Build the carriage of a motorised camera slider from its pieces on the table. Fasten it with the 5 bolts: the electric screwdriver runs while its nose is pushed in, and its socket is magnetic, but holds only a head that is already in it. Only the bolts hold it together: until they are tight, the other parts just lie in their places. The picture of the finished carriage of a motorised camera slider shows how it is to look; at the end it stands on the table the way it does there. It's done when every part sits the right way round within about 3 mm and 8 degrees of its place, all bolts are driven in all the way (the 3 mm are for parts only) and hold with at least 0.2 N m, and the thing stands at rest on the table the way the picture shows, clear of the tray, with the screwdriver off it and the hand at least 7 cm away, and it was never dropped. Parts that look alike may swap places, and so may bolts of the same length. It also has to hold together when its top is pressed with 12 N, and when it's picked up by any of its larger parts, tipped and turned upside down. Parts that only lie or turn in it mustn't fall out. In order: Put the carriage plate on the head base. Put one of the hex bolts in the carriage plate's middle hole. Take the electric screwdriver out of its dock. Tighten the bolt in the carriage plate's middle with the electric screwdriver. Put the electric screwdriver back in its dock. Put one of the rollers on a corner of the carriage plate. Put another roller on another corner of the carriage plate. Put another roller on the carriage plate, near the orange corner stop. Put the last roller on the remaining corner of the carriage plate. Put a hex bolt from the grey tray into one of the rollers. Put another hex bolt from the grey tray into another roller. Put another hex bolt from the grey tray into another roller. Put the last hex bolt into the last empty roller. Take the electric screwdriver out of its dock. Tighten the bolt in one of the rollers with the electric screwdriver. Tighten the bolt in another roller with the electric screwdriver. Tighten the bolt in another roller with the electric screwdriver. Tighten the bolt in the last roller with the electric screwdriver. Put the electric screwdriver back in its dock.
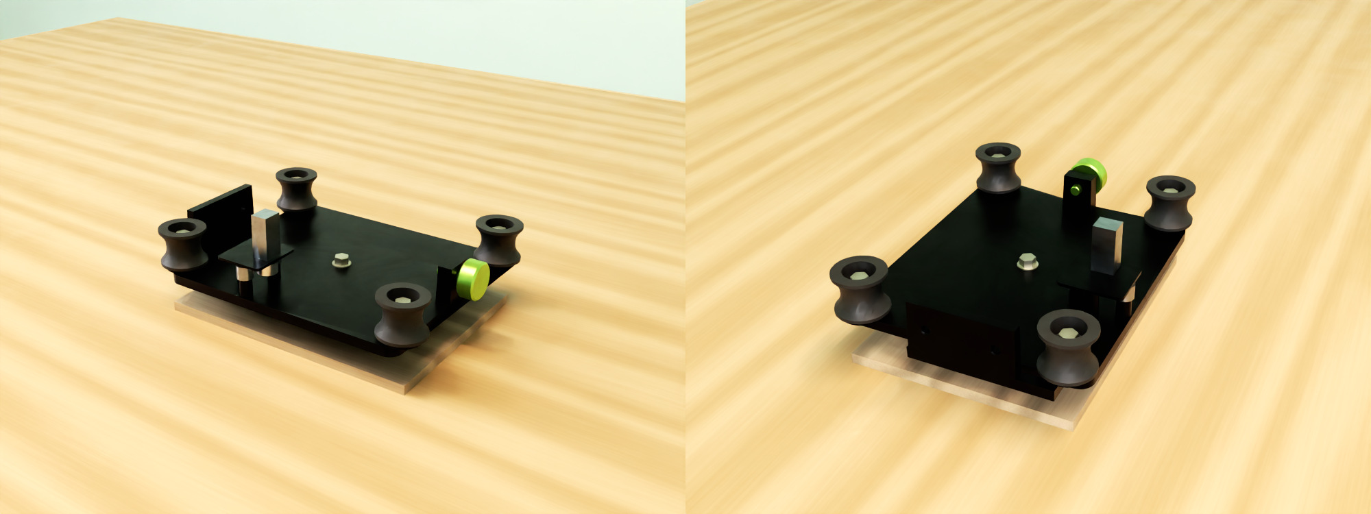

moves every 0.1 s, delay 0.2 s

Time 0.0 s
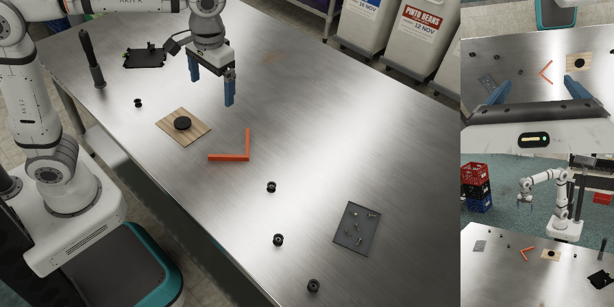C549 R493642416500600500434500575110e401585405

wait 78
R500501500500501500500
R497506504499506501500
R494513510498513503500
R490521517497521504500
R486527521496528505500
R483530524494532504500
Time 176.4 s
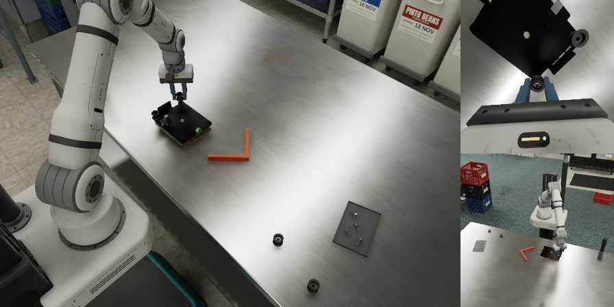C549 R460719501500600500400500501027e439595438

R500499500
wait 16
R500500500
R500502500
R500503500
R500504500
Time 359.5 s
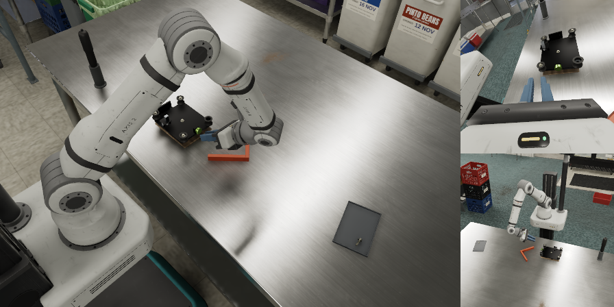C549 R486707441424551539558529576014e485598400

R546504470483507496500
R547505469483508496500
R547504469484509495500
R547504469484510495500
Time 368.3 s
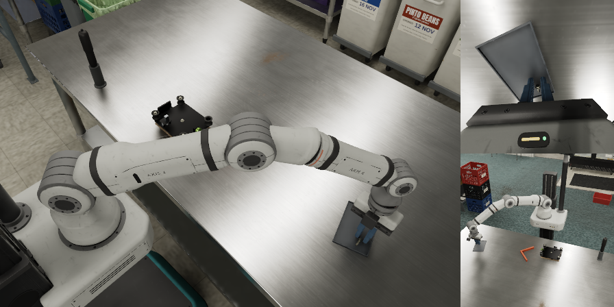C549 R592731368487598488570500429014e513637372

hold
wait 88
R500500500500500500514
R500500500500500500506
hold
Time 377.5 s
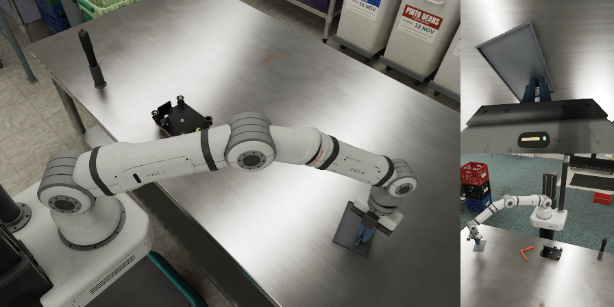C549 R592731368487598488570500429008e513638372

hold
hold
hold
hold
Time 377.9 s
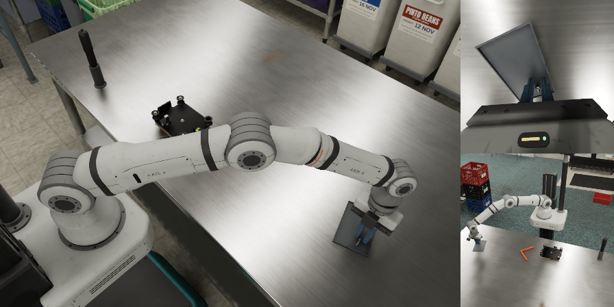C549 R592731368487598488570500429014e513638372

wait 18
R501500500
hold
hold
hold
hold
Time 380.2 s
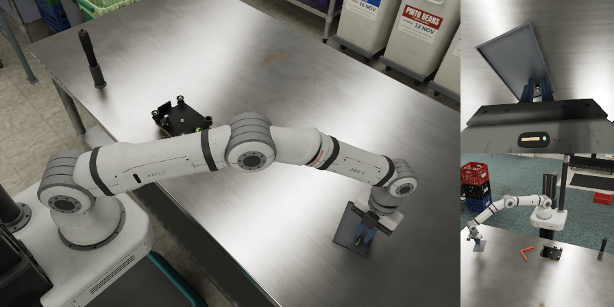C549 R592731368487598488570500429014e513638372

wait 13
R500500500500500500486
hold
hold
hold
hold
hold
hold
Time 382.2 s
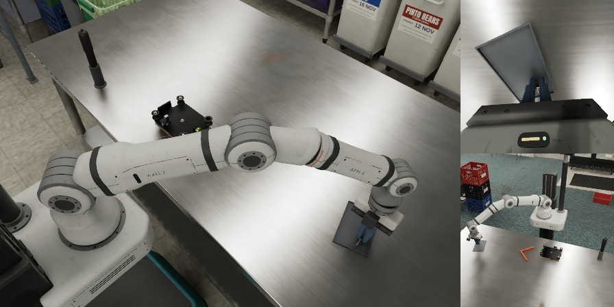C549 R592731368487598488570500429008e513638372

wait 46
R500496500500499500500
R499487500501498501500
R496476503503494503500
R486470513506486507500
R475471525508479511500
R466480533510477512500
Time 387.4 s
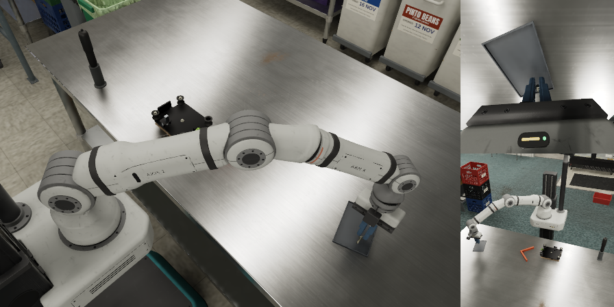C549 R591724369485598490575504433008e512633372

R461488536510478512500
R459493537510479511500
R459494538511479511500
R459494538512480511500
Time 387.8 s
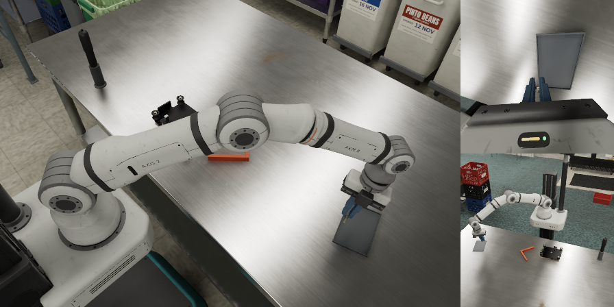C549 R579717381474596495588522459008e509625376

R459493538512480511500
R459493538512480511500
R459493538512480511500
R460494537513480511500
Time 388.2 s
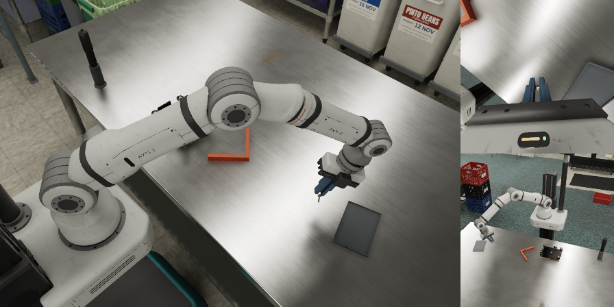C549 R560714399459591501591541495008e503616385

R460493537514481510500
R459493540514481510500
R459492541514481510500
R459492540514482511500
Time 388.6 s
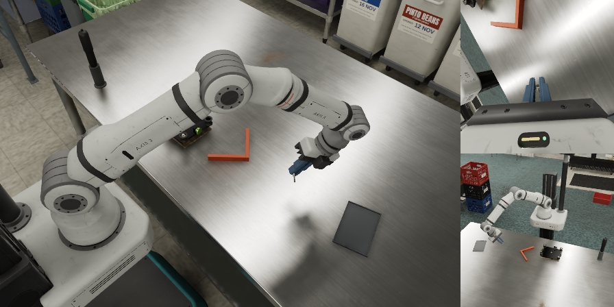C549 R546712413447585504583550525008e500613390

R460492538515483511500
R460493538516483510500
R460494539516483510500
R460493538516484510500
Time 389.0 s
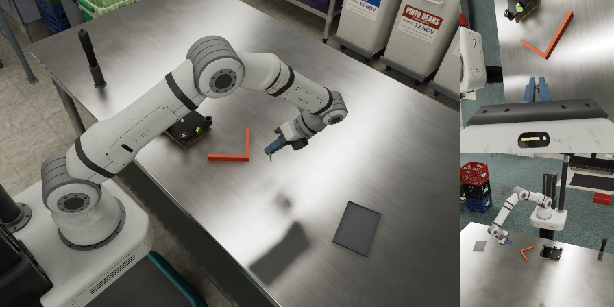C549 R529708430435575505565552556008e496611399

R460492537516485511500
R459492537516485511500
R459492537517485511500
R458491538517486511500
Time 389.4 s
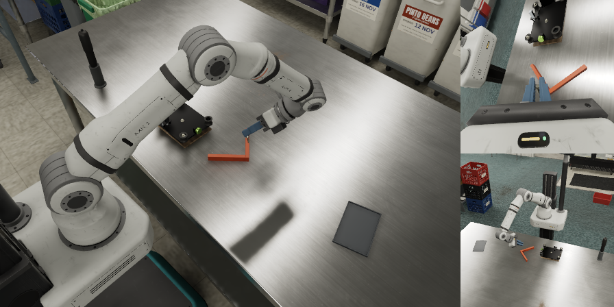C549 R512705446424565504541544580008e492611409

R458491538517487511500
R459493538518488511500
R464499535518488511500
R474511525517489511500
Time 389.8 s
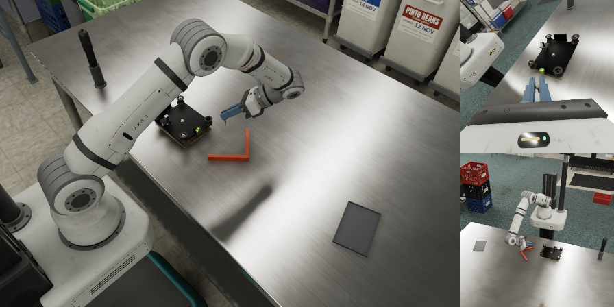C549 R493702464413550501515524596008e485614422

R485521514514492510500
R494521506509496506500
R497515502504498502500
R499507500
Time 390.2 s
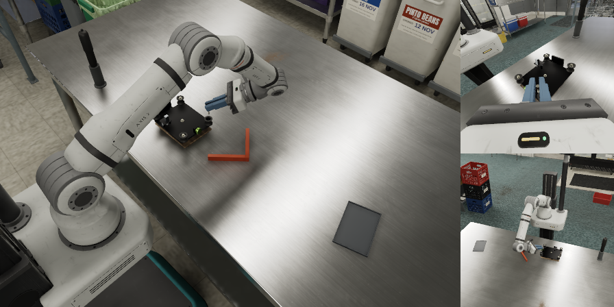C549 R484706473408538498500504600008e485622428

hold
R500500499500500500500
hold
hold
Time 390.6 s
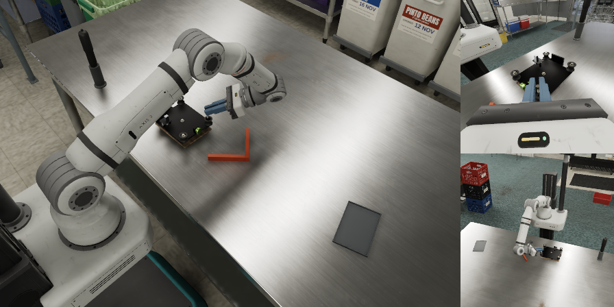C549 R483710474407537498498500600008e486625430

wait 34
R500500500
R501501501
R502503502499500500500
R501505501
R500505500
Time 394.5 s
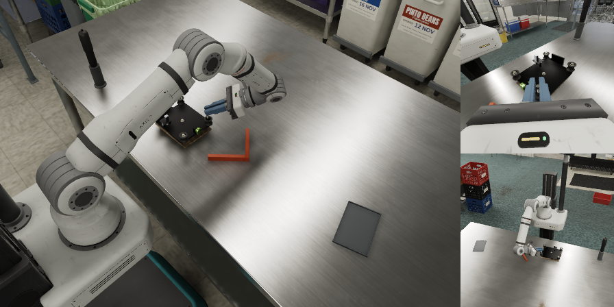C549 R483710474407537498498500600008e486626430

R500504500
R500504500
R500504500
R500503500
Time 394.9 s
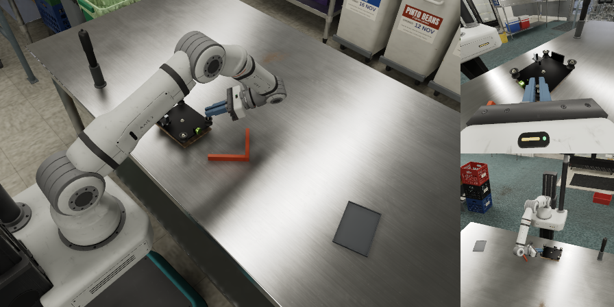C549 R484712474407537497498501600008e487628431

R500503500
hold
R500501500
R501501500
